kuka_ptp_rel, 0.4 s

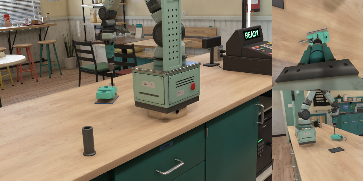R joints -8 21 -6 122 3 37 -30, 392 -10 251, 0 0 -100, -50 87 0, 37. Camera -1038 1251 552, 68 -69 -26, -72 -69 -5

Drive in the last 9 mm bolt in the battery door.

PTP_REL {A1 -0.07, A2 0.16, A3 0.04, A4 0.12, A5 0.02, A6 -0.28, A7 0.08}
GRIP(26.8)
